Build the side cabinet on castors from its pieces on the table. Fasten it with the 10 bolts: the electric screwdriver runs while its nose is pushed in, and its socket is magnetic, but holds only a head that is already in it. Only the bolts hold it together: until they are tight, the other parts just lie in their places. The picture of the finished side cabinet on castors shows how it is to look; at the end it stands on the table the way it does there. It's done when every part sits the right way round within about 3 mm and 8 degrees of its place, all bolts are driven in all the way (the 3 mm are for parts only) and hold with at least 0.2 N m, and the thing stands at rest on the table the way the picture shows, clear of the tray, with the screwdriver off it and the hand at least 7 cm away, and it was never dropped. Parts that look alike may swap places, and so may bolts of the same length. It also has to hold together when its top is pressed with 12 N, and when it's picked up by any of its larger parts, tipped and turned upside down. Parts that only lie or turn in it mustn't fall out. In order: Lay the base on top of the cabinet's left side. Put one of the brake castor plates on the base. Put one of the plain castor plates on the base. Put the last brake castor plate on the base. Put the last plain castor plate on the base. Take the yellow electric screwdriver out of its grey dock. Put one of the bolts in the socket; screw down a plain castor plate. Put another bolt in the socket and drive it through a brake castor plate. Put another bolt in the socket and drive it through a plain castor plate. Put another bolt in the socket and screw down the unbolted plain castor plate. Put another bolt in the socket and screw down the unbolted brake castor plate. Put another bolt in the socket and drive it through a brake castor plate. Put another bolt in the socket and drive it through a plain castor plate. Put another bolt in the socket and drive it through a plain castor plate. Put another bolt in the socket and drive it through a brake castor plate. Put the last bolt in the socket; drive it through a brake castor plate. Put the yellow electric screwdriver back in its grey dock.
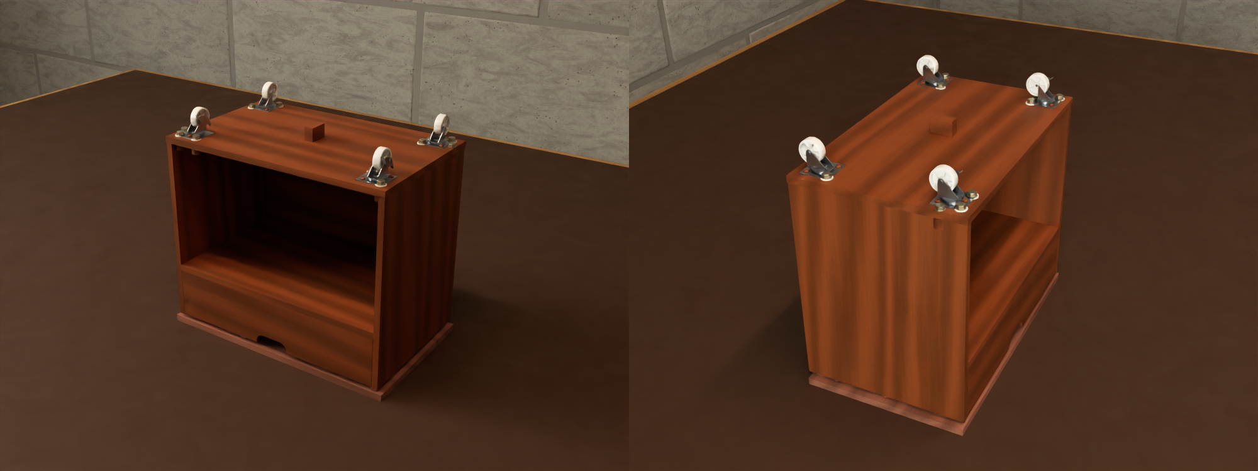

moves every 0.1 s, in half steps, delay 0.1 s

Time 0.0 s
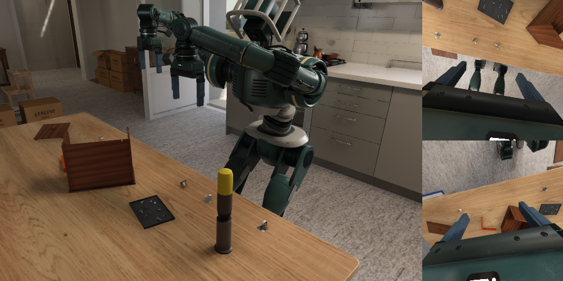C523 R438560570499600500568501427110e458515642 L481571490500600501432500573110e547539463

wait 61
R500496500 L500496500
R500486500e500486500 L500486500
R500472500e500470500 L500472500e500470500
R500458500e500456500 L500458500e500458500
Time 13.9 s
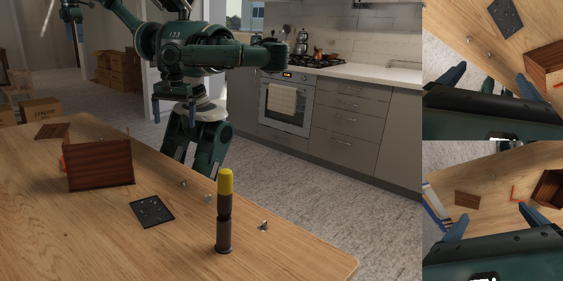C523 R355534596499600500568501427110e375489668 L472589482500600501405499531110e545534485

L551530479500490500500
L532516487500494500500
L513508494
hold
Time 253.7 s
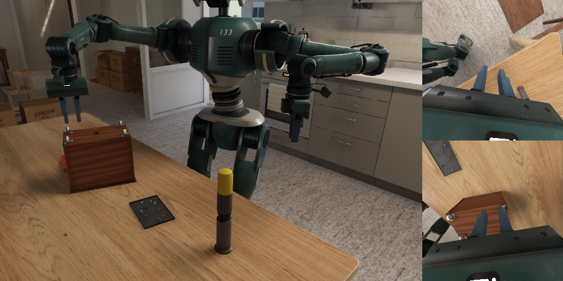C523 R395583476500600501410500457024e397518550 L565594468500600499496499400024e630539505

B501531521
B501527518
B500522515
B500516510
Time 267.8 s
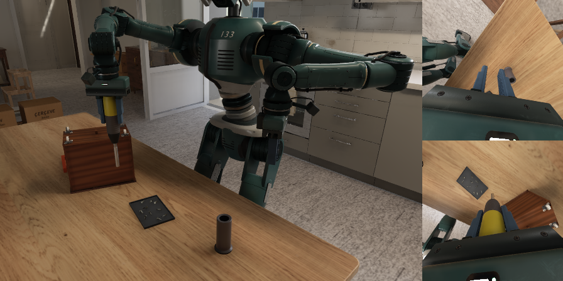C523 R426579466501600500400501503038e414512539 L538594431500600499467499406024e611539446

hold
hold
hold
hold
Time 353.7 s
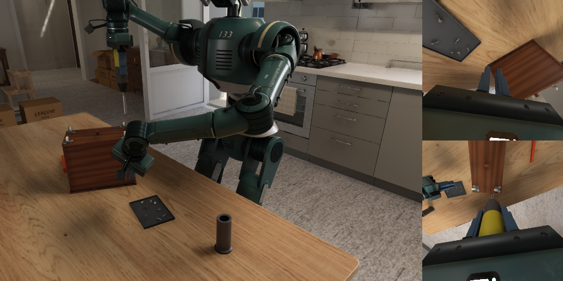C523 R424554518500600499446500584037e406498591 L436623463470582548417452530011e525561431

R497522508 L524556478447556495500e461478510
R498518499 L525552481451556490500
R501512498 L523548482456554485500
R500504500 L515546486463550485500
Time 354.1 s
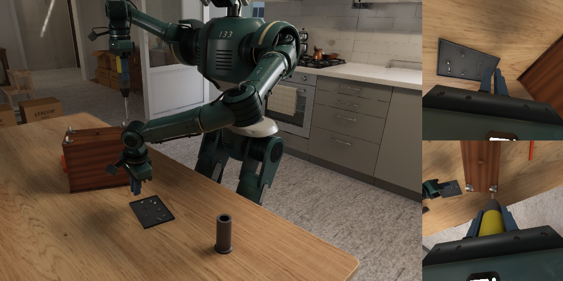C523 R424559520500600500446500584037e405501593 L441636458489597520440477577008e517556433

L508538490474536489500
L503526497485518493500
L500514500495506496500
hold
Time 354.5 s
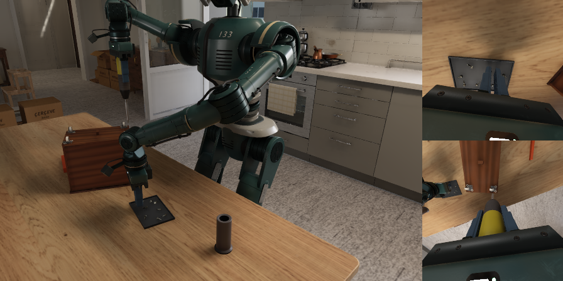C523 R424560521500600500446500584037e405502593 L444644455500600502463499593008e510557438

L499500502500500500500
hold
hold
hold
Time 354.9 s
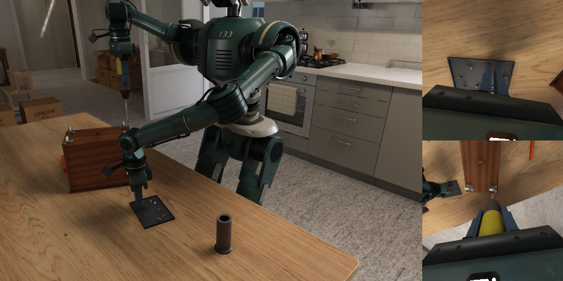C523 R424560521500600500446500584037e405502593 L443645456501600501463499593008e509557438

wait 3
R498500499
R496504499
R496508499
R498508499
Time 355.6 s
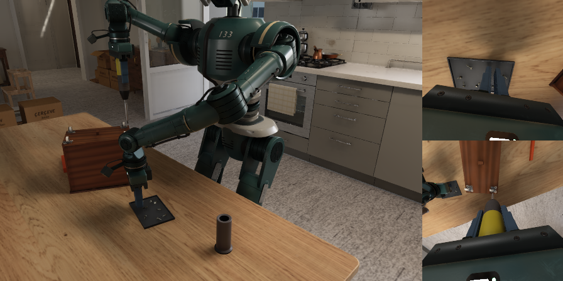C523 R423561520500600500446500584037e405502593 L443644456501600501463499593008e509557438

R499508502
R502508501
R502504501
hold
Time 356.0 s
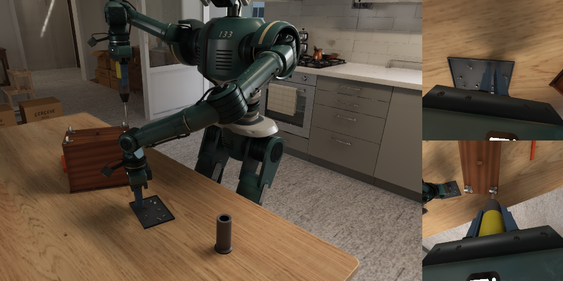C523 R423563520500600500446500584037e404503593 L443644456501600501463499593008e509557438

hold
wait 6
R500500500
hold
R499502502
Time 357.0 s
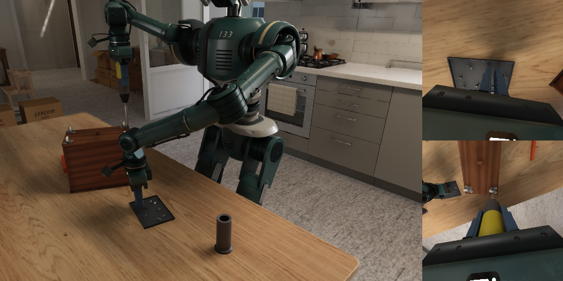C523 R423564520500600500446500584037e404503593 L443644456501600501463499593008e509557438

R499502502
R499504502
R500498500
hold
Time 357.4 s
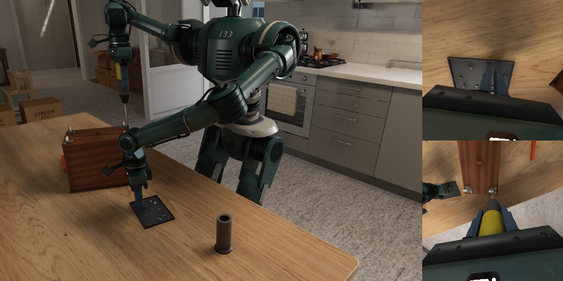C523 R423564521500600500446500584037e404503594 L443644456501600501463499593008e509557438

hold
hold
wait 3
R500494500
R499490502
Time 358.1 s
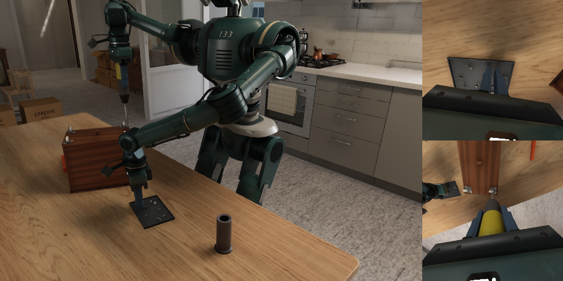C523 R423564521500600500446500584037e404503593 L443644456501600501463499593008e509557438

R499490502
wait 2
R501496498
hold
R502496501
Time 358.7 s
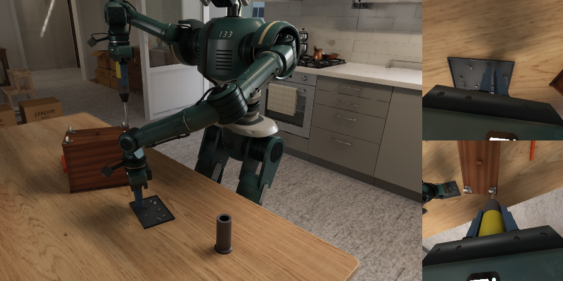C523 R423563521500600500446500584037e404503594 L443644456501600501463499593008e509557438

hold
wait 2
R501500498
R501502498
R501504498
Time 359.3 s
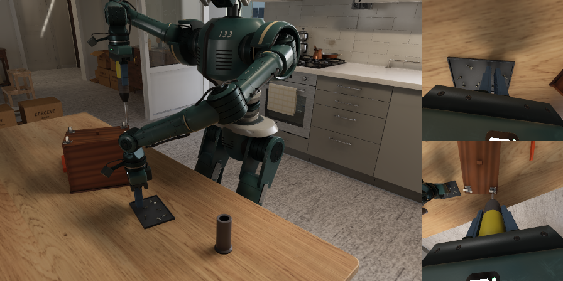C523 R423563521500600500446500584037e404503594 L443644456501600501463499593008e509557438

R501504498
R501504498
R503504499
R500498500
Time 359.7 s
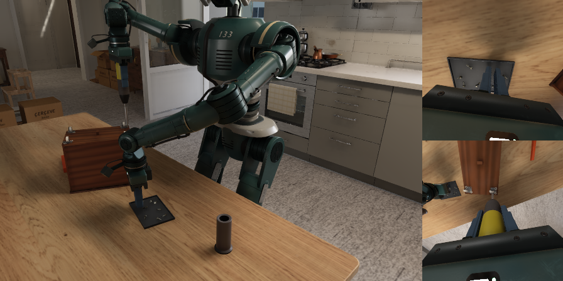C523 R423564520500600500446500584037e404503593 L443644456501600501463499593008e509557438

hold
R500498500
hold
hold
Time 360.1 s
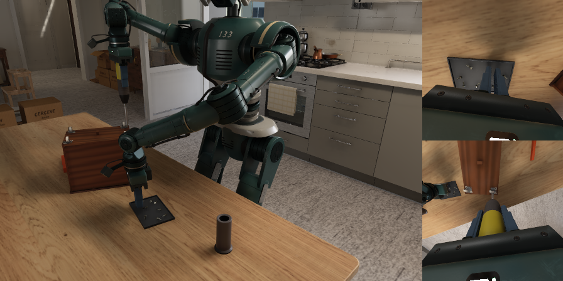C523 R423564520500600500446500584037e404503593 L443645456501600501463499593008e509557438

hold
R500496500
R501492503
R501488503
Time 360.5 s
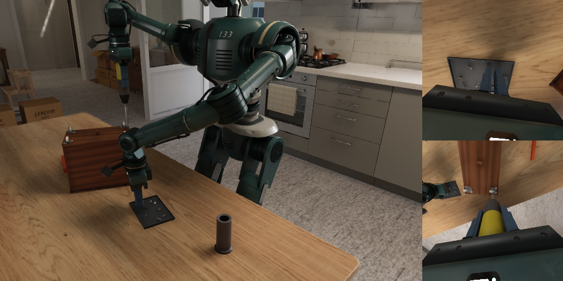C523 R423564520500600500446500584037e404503593 L443644456501600501463499593008e509557438

hold
R500494500
hold
hold
hold
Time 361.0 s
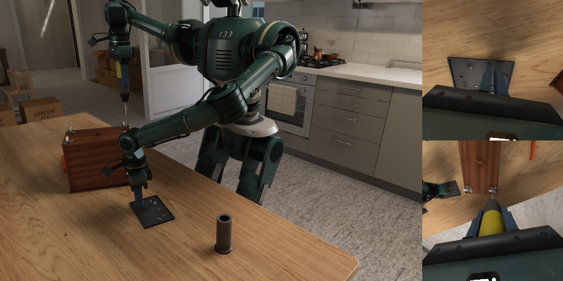C523 R423563521500600500446500584037e404503593 L443644456501600501463499593008e509557438

hold
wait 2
R501500498
R501504498
R500504500
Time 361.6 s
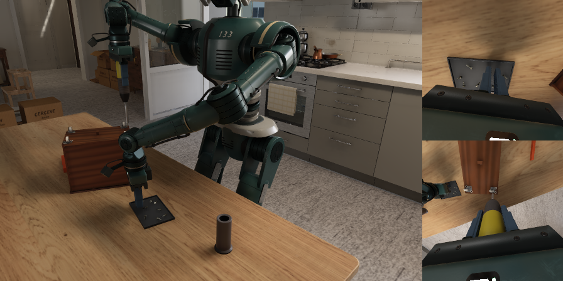C523 R423563520500600500446500584037e404503593 L443644456501600501463499593008e509557438

R500504500
R499504502
R499504502
R499504502
